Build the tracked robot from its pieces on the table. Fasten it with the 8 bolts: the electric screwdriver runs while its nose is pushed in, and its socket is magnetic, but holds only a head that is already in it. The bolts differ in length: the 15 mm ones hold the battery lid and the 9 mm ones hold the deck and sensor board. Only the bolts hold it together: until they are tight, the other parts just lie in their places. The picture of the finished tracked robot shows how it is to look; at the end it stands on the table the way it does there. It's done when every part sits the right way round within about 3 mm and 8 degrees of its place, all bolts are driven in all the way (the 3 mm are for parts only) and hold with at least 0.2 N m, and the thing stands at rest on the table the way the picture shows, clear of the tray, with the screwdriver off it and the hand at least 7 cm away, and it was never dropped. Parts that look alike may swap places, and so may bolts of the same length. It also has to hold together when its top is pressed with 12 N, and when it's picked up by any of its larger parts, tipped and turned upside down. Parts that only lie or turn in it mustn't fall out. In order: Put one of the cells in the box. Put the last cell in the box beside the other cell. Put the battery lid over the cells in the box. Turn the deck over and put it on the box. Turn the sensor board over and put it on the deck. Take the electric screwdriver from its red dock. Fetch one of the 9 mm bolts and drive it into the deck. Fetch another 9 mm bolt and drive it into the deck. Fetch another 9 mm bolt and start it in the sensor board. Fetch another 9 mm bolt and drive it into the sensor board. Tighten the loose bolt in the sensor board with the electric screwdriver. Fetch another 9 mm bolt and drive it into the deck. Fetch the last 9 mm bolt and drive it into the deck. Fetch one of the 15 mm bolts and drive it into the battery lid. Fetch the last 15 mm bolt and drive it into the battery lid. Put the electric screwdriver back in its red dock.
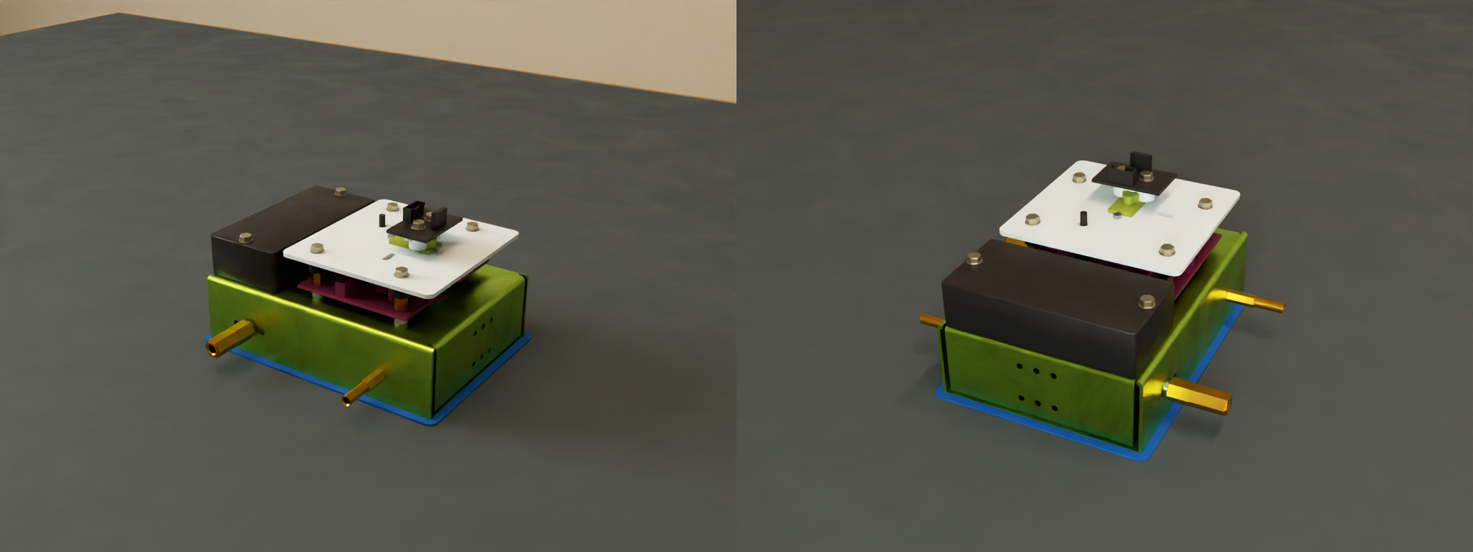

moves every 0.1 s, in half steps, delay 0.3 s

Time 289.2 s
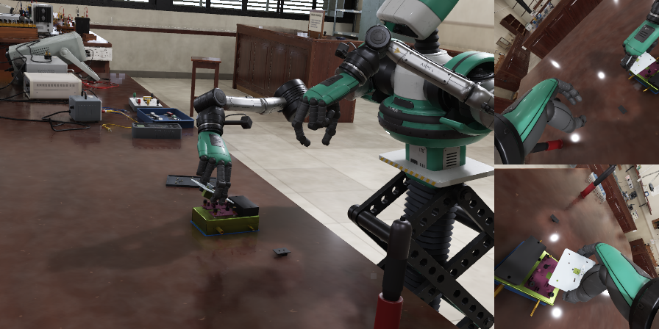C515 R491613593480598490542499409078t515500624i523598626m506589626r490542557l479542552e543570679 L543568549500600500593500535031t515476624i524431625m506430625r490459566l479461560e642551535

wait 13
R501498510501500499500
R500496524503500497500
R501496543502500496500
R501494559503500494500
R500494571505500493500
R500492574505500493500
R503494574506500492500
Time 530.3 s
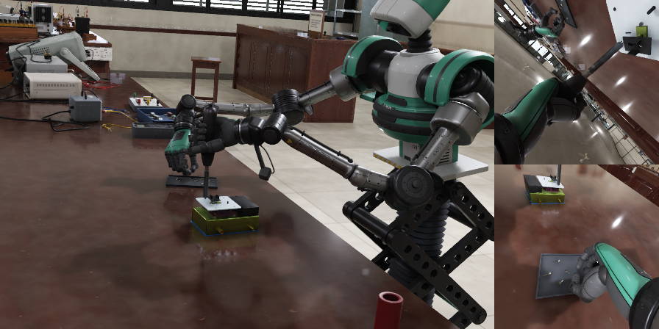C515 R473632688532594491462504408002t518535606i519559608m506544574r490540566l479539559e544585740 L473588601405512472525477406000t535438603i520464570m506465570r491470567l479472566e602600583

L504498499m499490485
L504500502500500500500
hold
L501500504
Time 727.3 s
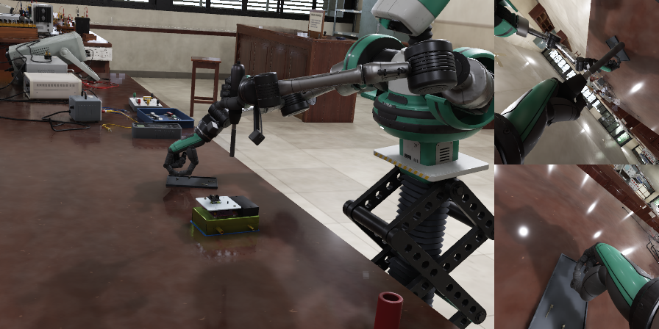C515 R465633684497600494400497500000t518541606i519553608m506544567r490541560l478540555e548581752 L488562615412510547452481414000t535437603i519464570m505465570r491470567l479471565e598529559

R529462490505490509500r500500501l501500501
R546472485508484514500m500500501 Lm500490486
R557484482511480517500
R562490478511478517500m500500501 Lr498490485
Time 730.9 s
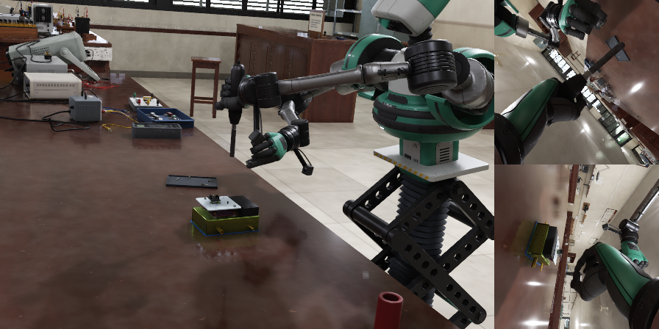C515 R511606629413541473517474405000t518540606i519553608m507544569r490541562l479540556e546580750 L488562615412510547452481414000t536437603i520464570m505465570r492470567l479471565e598529559

R486490456509476519500
R483490455512478519500
R480490458511478517500 Lr498490484
R476488462507482513500
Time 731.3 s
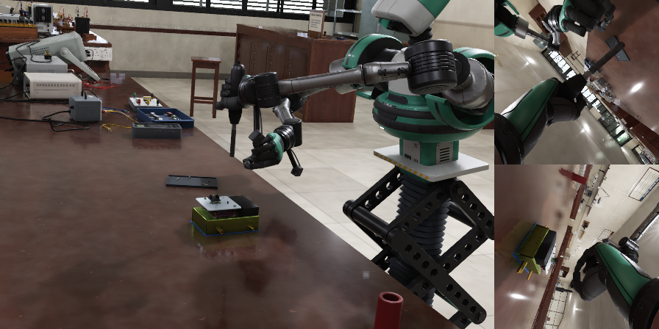C515 R509603618413529460538487408000t518540606i519553608m507544569r490541562l479540556e541577743 L488562615412510547452481414000t536437603i520464570m505465570r491470567l479471565e598529559

R473488468505488509500
R474488475
R478490482
R488494492
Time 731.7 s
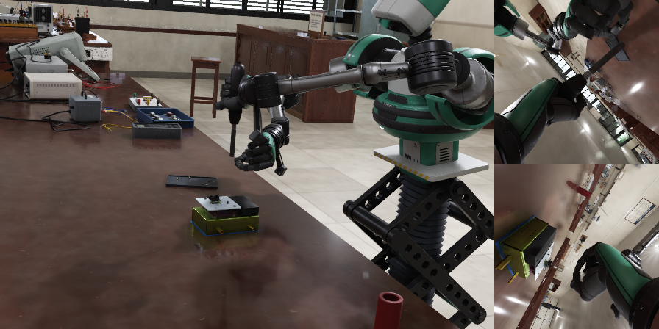C515 R504601610416523451550497413000t518540606i519553608m507544569r490541562l479540556e537572737 L488562615412510547452481414000t536437603i520464570m505465570r491470567l479471565e598529559

hold
Lm501490486
hold
Lr499490485
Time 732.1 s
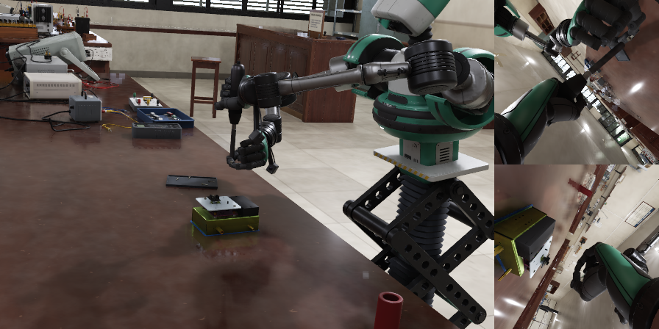C515 R501600607416523450551498414000t518540606i519553608m507544569r490541562l479540556e536571734 L488562615412510547452481414000t536437603i520464570m505465570r491470567l479471565e598529559

Lm500490486
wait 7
Lm499490486
hold
hold
hold
hold
Lm500490486l499488482
hold
Li500493486
Lr500490484
hold
hold
hold
Li501493486
hold
Lr499490484
Ll498488483
hold
hold
hold
Rt500502499
Li502493486
hold
Ri500499500
Lr498490485
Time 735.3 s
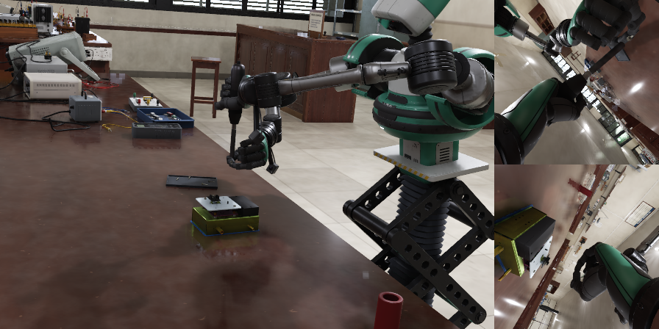C515 R501600607416523451550498414000t518540606i519553608m507544569r490541562l479540556e536571734 L488562615412510547452481414000t535437603i520464570m505465570r491470567l479471565e598529559

Lm500490486l499488483
hold
hold
hold
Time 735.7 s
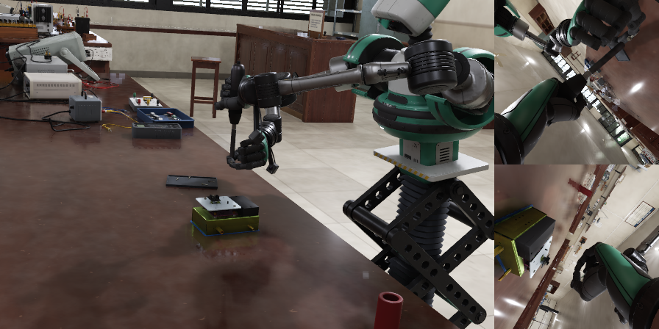C515 R501600607416523451550498414000t517541606i519553608m507544569r490541562l479540556e536571734 L488562615412510547452481414000t536437603i520464570m505465570r491470567l479471565e598529559

R501498501500506500500t501503498i501497498r500500499 Li501493486
R501498501500514500500t501504498i501496498m500500498r500500498l500501498
R503498500500522500500m500500497r500500497
R501498499500528500500l500501498 Lr499490484
R501500499500528500500m500500497r500501498l500500498e500510470
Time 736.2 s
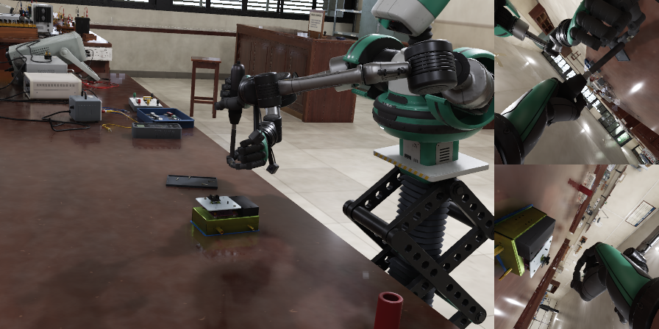C515 R501600607416523452549498413000t517541606i519553608m507544569r490541562l479540556e536571734 L488562615412510547452481414000t536437603i520464570m505465570r491470567l479471565e598529559

R503500500500528500500m500501498r500501498 Ll498488483
R503498500500528500500m500501498l500500499
R501498499501526501500
R501498499501518501500
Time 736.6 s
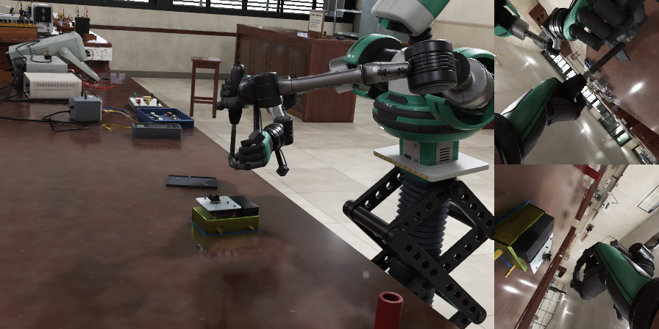C515 R501600608408524468533498405000t518540606i519553608m507544566r490541559l478541553e536573730 L488562615412510547452481414000t536437603i520464570m505465570r491470567l479471565e598529559

R503500500500508500500
R501500501
hold
hold
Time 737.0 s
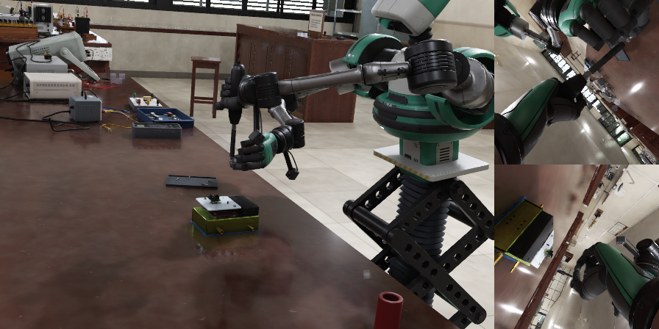C515 R501600608404524485515498401000t518540606i519553608m507545564r490542558l478541552e536576723 L488562615412510547452481414000t536437603i520464570m505465570r491470567l479471565e598529559

R500498500
hold
hold
hold
hold
hold
Lr500490485
hold
Ll499488483
hold
hold
Lr499490484
hold
hold
hold
hold
hold
Lr498490485
Ll498488483
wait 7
Lr499490484
hold
hold
hold
hold
hold
hold
Li500492486
hold
hold
R501498501500496500500
R501496501500488500500 Li501493486
R500496500500484500500
